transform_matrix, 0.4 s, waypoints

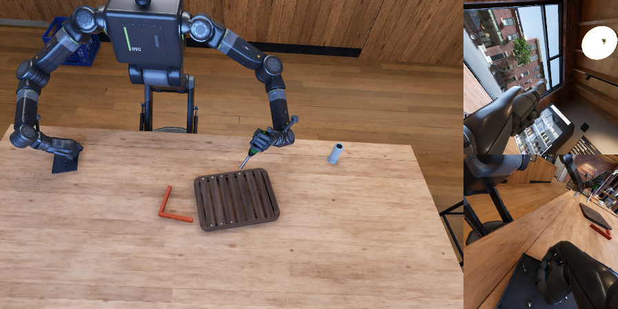R 388 -303 758, -20 -2 -98, -16 99 1, 0, tips 18 41 104, 19 55 105, 7 43 66, -10 40 59, -21 40 53. L 432 429 1019, -7 -88 47, -95 -8 -29, 0, tips 65 -95 79, 22 -35 69, 5 -32 66, -11 -28 60, -28 -39 73. Base. Camera 1212 330 1881, -61 3 -79, -2 100 6
right matrix: -0.966 -0.161 -0.201 0.388 -0.159 0.987 -0.024 -0.303 0.202 0.009 -0.979 0.758; gripper: 0.000; thumb: 0.018 0.041 0.104; index: 0.019 0.055 0.105; middle: 0.007 0.043 0.066; ring: -0.010 0.040 0.059; little: -0.021 0.040 0.053
left matrix: -0.297 -0.953 -0.067 0.432 0.471 -0.085 -0.878 0.429 0.831 -0.292 0.474 1.019; gripper: 0.000; thumb: 0.065 -0.095 0.079; index: 0.022 -0.035 0.069; middle: 0.005 -0.032 0.066; ring: -0.011 -0.028 0.060; little: -0.028 -0.039 0.073
base: 0.000 0.000 0.000

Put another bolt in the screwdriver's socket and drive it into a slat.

right matrix: -0.966 -0.160 -0.203 0.385 -0.157 0.987 -0.033 -0.317 0.205 0.000 -0.979 0.753; thumb: 0.017 0.038 0.107; index: 0.018 0.058 0.109; middle: 0.006 0.044 0.073; ring: -0.010 0.040 0.064; little: -0.021 0.039 0.059
left matrix: -0.298 -0.952 -0.068 0.432 0.468 -0.084 -0.880 0.429 0.832 -0.294 0.471 1.019; thumb: 0.064 -0.095 0.079; index: 0.022 -0.037 0.063; middle: 0.005 -0.035 0.060; ring: -0.012 -0.030 0.057; little: -0.028 -0.039 0.070
